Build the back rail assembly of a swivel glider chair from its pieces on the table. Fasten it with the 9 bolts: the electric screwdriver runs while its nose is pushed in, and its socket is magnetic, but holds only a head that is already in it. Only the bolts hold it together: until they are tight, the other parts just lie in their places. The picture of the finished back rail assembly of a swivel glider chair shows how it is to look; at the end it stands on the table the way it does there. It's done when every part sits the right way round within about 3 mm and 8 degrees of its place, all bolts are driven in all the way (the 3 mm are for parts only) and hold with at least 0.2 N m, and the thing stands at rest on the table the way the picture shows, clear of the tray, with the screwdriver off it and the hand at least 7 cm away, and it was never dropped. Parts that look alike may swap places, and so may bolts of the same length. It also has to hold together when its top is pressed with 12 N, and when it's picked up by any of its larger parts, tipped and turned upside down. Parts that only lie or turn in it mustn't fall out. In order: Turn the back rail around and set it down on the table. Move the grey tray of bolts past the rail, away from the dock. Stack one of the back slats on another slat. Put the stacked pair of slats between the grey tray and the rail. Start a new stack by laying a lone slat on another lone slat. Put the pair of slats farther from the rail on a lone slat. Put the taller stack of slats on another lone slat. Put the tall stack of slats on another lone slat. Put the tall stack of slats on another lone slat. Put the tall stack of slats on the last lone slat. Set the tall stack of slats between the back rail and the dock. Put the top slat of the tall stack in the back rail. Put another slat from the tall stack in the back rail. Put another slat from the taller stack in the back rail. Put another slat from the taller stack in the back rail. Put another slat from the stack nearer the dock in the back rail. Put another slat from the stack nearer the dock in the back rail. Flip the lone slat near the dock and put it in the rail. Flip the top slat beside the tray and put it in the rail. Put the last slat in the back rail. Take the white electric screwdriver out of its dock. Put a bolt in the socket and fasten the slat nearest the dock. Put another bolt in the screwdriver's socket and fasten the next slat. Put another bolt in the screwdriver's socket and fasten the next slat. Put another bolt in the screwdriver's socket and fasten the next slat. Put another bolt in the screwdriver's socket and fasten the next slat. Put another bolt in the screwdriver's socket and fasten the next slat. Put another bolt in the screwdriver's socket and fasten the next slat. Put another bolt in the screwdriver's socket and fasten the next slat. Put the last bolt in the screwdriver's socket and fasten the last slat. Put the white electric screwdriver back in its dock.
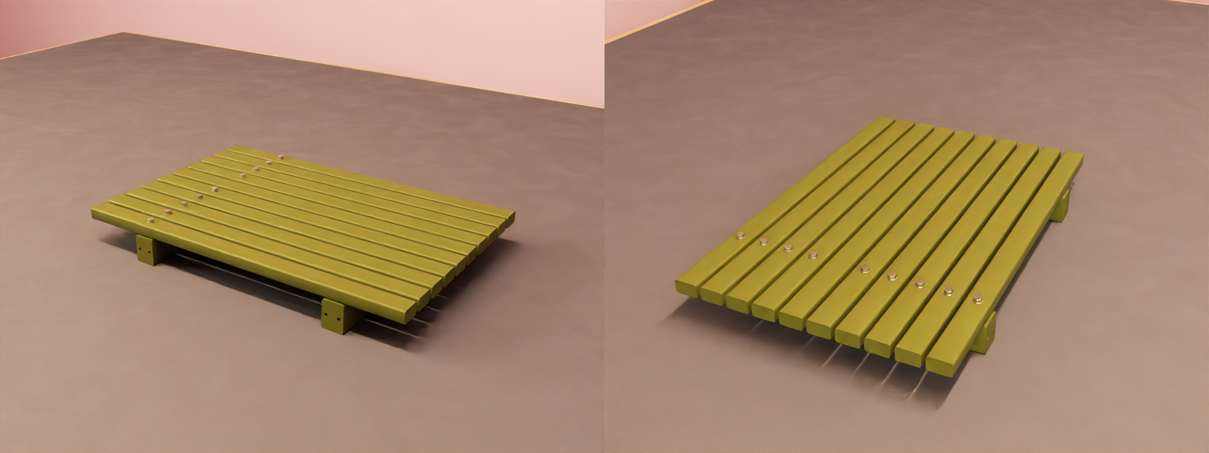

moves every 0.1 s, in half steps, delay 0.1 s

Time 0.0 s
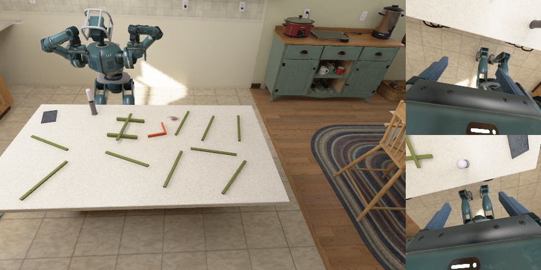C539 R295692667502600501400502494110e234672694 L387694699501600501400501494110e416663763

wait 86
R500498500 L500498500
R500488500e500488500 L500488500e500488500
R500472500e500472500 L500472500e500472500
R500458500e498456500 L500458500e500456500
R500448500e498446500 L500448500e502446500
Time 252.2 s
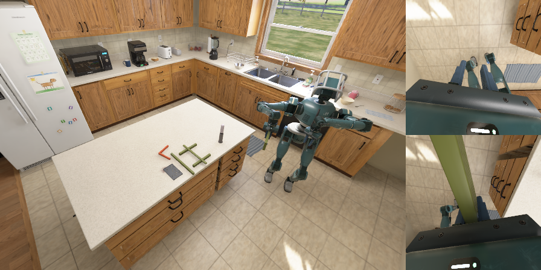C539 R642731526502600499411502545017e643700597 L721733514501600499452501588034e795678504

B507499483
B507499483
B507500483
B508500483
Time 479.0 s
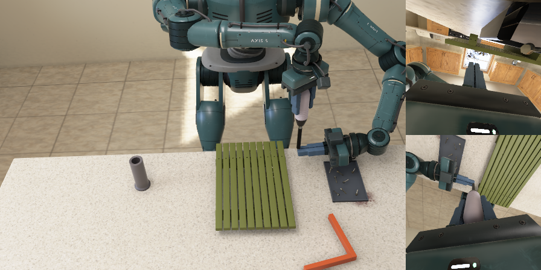C544 R547686470502600501411502455034e475635494 L547725471401511503497500400001e630696536

R500498500500592500500
R500498500500592500500
R500498500500590500500
R500498500500590500500e500486504
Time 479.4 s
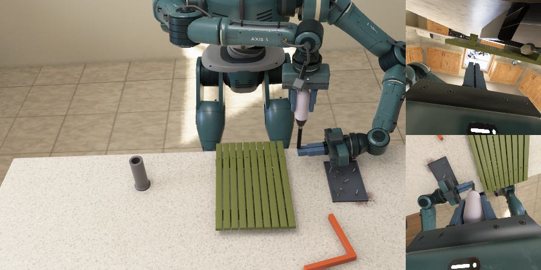C544 R546686471502600500402502522034e476633495 L547725471401511503497500400001e630696536

R500498500500580500500
R500500502500514500500
R500500502500444500500
R500500502500414500500e498506498
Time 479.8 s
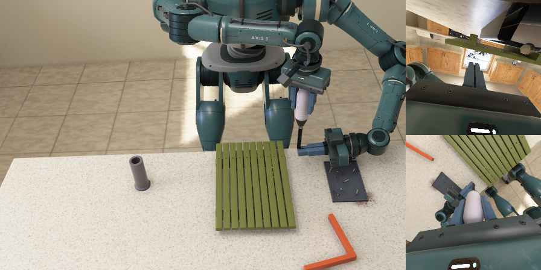C544 R546686471502600500416502555034e476632495 L547725471401511503497500400001e630696536

R500500500500410500500
R500498500500406500500
R500498500500408500500
R498498500500442500500
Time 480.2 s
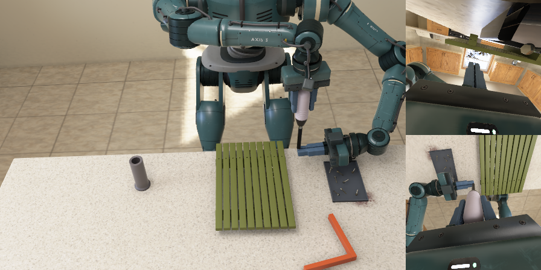C544 R547686471502600500402502480034e475634494 L547725471401511503497500400001e630696536

Re502496502
hold
hold
R500496500500500502500
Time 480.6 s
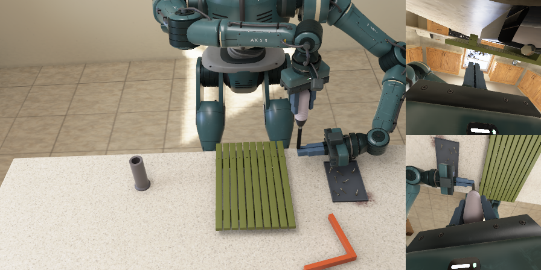C544 R547686471502600501407502465034e475635494 L546725471401511503497500400002e630697536

R500498500
hold
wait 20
R498496500
hold
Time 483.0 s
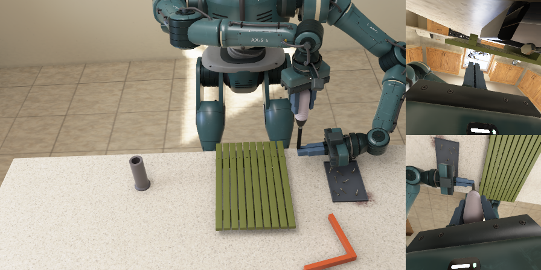C544 R547686470502600501407502465034e475635495 L546725471401511503497500400002e630697536

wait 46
R500498500
R500500500 L500502500500500500514
L500502500500500500510
hold
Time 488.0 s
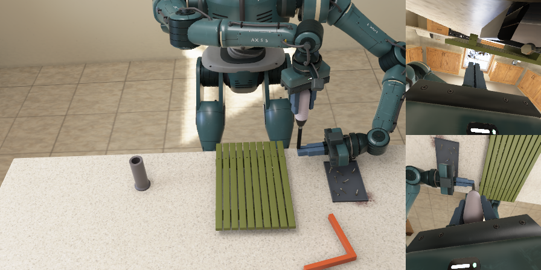C544 R547686470502600501407502465034e476635495 L547725471401511503497500400004e630697536

L500498500
hold
L512498499
L528496498500500496500e501494508
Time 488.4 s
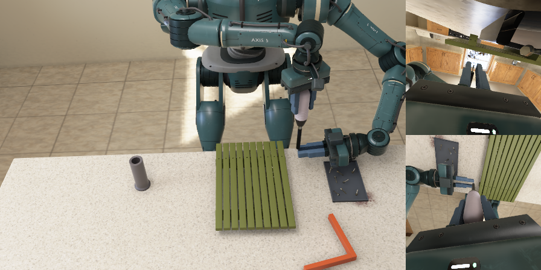C544 R547686470501600501407502465034e476635495 L547725471401511503497500400012e630697536

R496496502 L540498495507500484500
R486496501 L547500489512498471500e522466500
R464498499500504500500 L543502483517496457500
R442496500500510500500 L535502480522492447500
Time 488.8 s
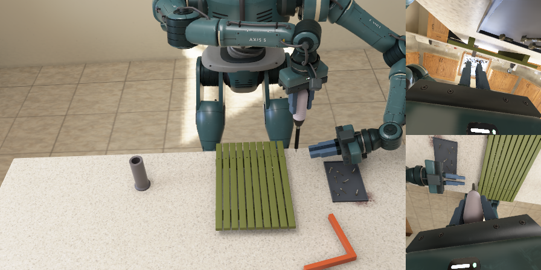C544 R544686471501600501406502465034e474634494 L556725469404527503499507400012e633692537

R420494500500514500500 L533502480522488441500
R404496501502518500500 L538502479520486439500
R398498503502520500500e398492503 L540500479518484441500
R395498507502522500500 L538500479518482441500
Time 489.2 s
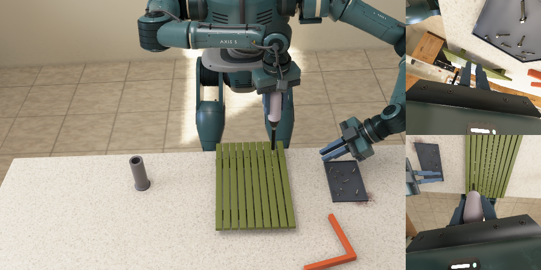C544 R529685470502600501403502474034e457633492 L562725465420560503511520403012e637680532

R397498507500522500500 L540498479516478441500
R399498505500520500500 L540496479512478443500
R402500503502520500500e412498528 L542496479510476441500
R408502502502518500500 L542496479508476442500
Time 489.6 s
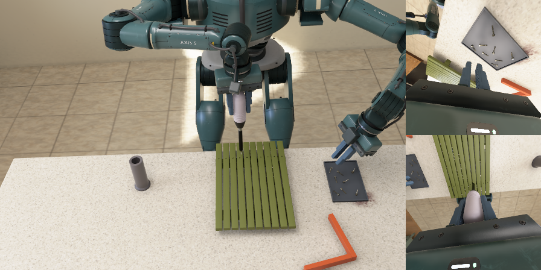C544 R503685472502600500400503492034e434633496 L572725459459591502539519410012e635674525

R428506501500514502500 L540502479504476446500
R452514501500510502500 L533512482501480454500
R478512500500506500500 L523522490500488470500
R496508500 L510528497501494486500
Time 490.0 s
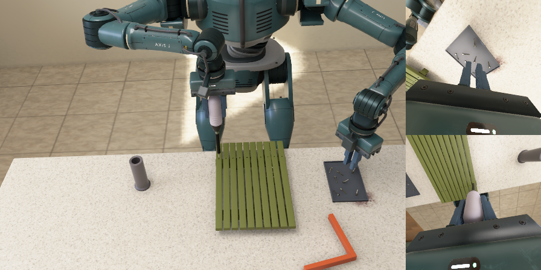C544 R489688472502600501400502502034e421634501 L580727455495600501557504418012e630672516

R502504500 L504522500
R502504500
hold
R500500502
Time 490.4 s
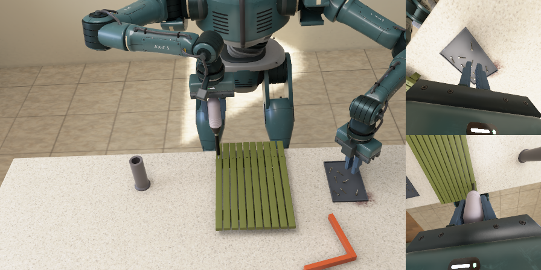C544 R489689472502600500400502502034e420635501 L581731455498600501559502419012e628673515

hold
hold
hold
hold
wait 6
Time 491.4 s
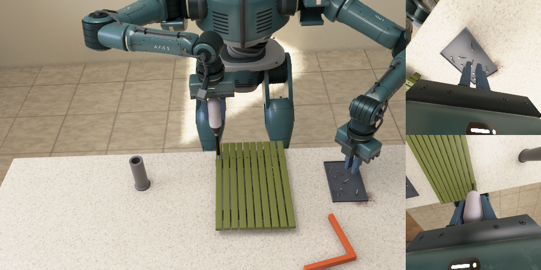C544 R489689472502600500400502502034e420635501 L581731455498600501559502419012e629673515

hold
hold
hold
hold
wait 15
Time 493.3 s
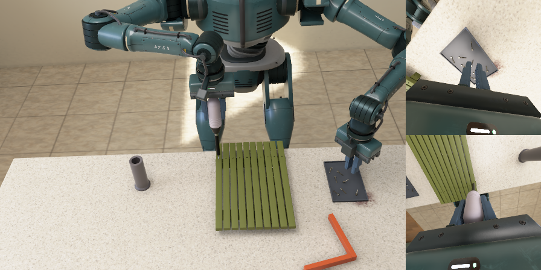C544 R489689472502600500400502502034e420635501 L581731455498600501559502419012e629673515

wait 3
L500504500
R500502506 L496518498500502498500
R501506510 L492532495500506498500
R501508512 L492538495500506500500
R501506510 L494538498500504502500
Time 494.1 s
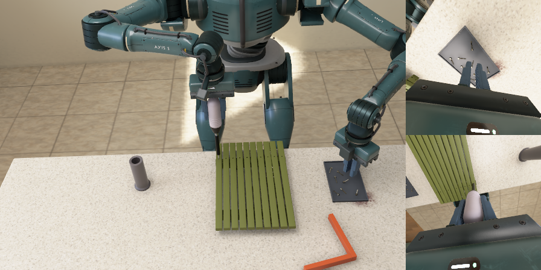C544 R489690473502600500400502502034e419636501 L580735454499600502557502418012e627675514

L498526500
R500502502 L500514498498502500500
hold
R498502500 L500504500
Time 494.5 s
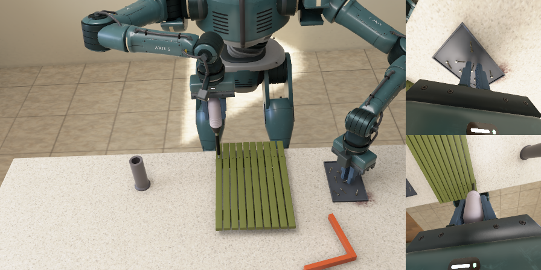C544 R489691474502600500400502502034e419636501 L579740454498600502555502417012e626677514

L500504500
R500500500
L500502500
hold
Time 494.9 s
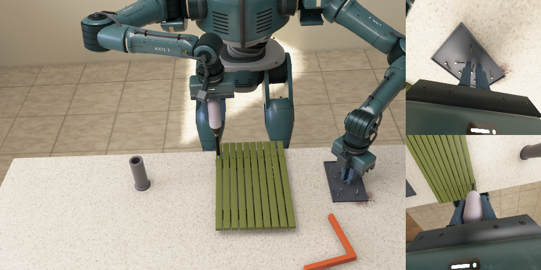C544 R489692474502600500400502502034e419637501 L579741454499600501555502416012e626678514

hold
hold
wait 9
R500502502
R502504502
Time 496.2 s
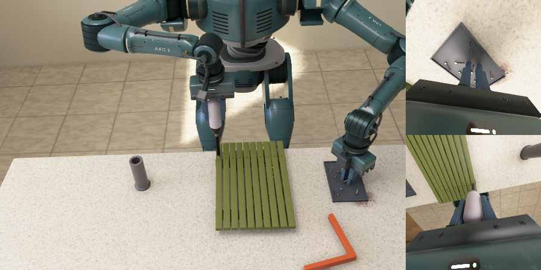C544 R489692474502600500400502502034e419637501 L579742454499600501555502416012e626678514

R500504500
R500500500
hold
hold
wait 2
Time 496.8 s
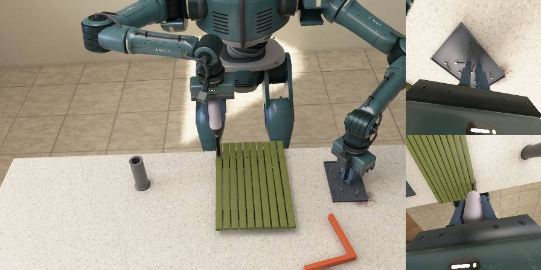C544 R489693475502600500400502502034e419637501 L579742454499600501555502416012e626678514

hold
hold
hold
hold
L500502500
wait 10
L500504500500500500488
R500500500
R500502500
R500504500
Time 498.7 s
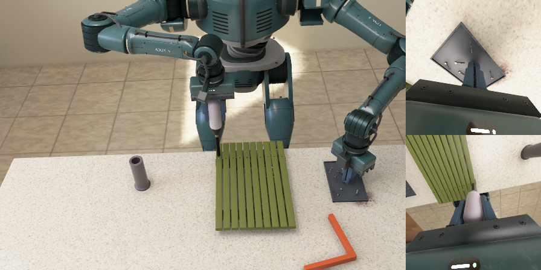C544 R489693475502600500400502502034e419637501 L579742454499600501555501416002e626678514

R500504500 L500502500
R500504500 L500498500
R500504500 L500490500
L500468500
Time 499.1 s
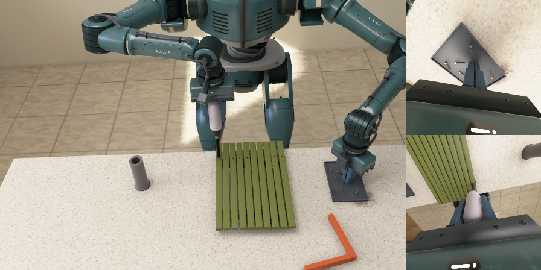C544 R489694475502600500400502502034e419638501 L579741454499600501555502416002e626678514

R500500502 L500450500
R500502500 L500452500
R500504500 L500464500
R502506500 L500482500
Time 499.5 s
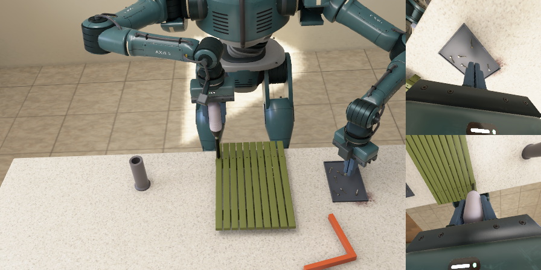C544 R489695475502600500400502502034e419638501 L579732454499600501555501416002e627675514

R502508500
R502512500 L500500498
R500512500
R500512500
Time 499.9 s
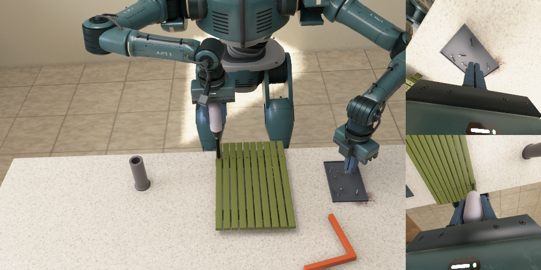C544 R489696475502600500400502502034e419638501 L579730454499600501555502416002e627674514

R500512498
hold
hold
R500510500
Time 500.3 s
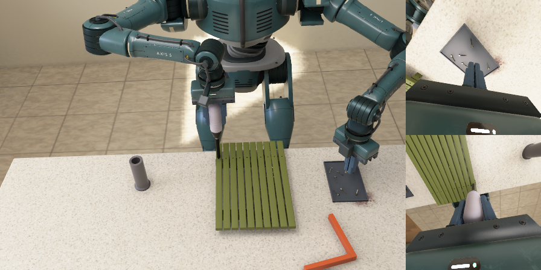C544 R489696475502600501400502502034e419639501 L579730454499600501555501416002e627674513

hold
R500510500
hold
R500510500
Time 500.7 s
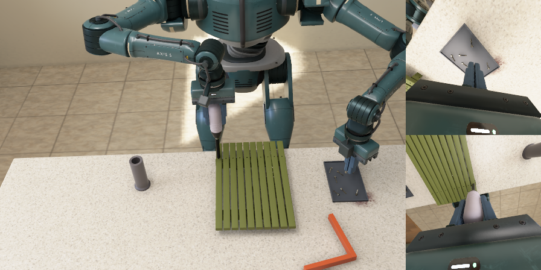C544 R489696475502600501400502502034e419639501 L579730454499600501555501416002e627674513

hold
hold
hold
hold
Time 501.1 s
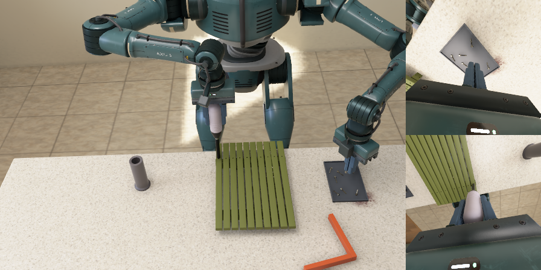C544 R489696475502600500400502502034e419639501 L579730454499600501555501416002e627674513

hold
hold
hold
hold
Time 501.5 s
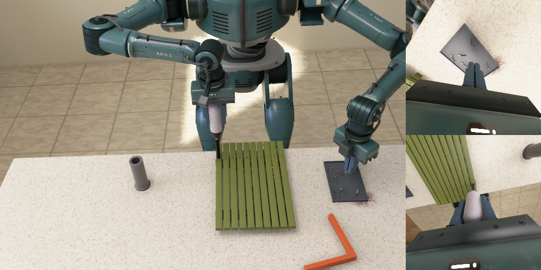C544 R489696475502600500400502502034e419639501 L579730454499600501555501416002e627674513

hold
hold
hold
hold
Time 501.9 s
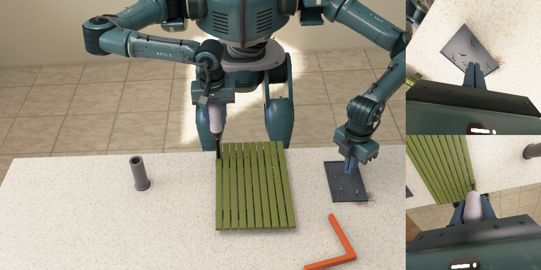C544 R489697475502600500400502502034e419639501 L579730454499600501555501416002e627674513

hold
L498500502500500504500
L492498503501504512500e510494507
R500508500e500498502 L483496509500510524500
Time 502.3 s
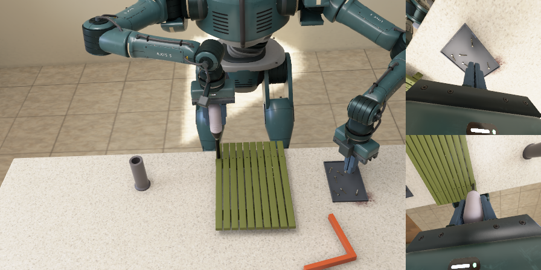C544 R489697475502600500400502502034e419639501 L579730454496600501554503416002e627674514

L473496516499518542500
R500508500 L466498522496522554500
L462496523494522558500
L460496523492522560500
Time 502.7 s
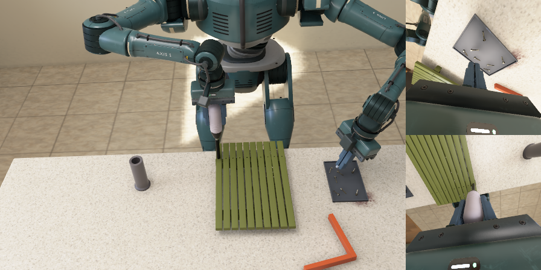C544 R489697475502600500400502502034e419638501 L574729457469595502542515410002e632675520

L462496525490522559500
L464496524488520559500
R500508500 L464494524484518561500
L464492522482514561500
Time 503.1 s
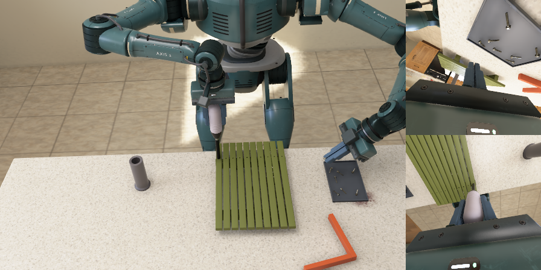C544 R489697475502600500400502502034e419638501 L564727464427568503515520403002e636679529

R500510500 L466490522480512559500
L464490522480512559500
L464490522480510557500
L461494519483506547500e475548512
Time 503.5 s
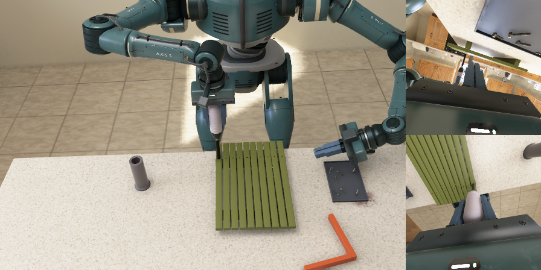C544 R489697475502600500400502502034e419638501 L557725469405530503499508400002e635688536

L455498513488502529500
R500510500 L455500507495502516500
L466504504
L478504500500500500500
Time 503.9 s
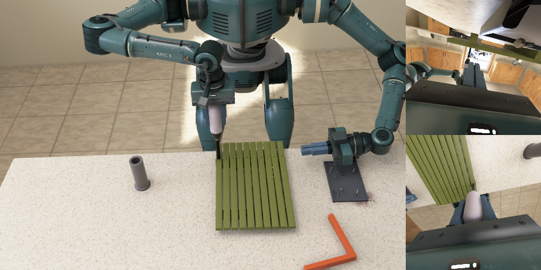C544 R489697475502600500400502502034e419638501 L549724471401511504496500400002e630697537

hold
R500510500
hold
hold
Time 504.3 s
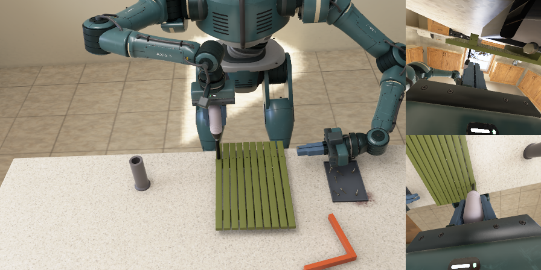C544 R489697475502600500400502502034e419639501 L546724471401511504496500400002e629698537

hold
hold
R500510500
hold
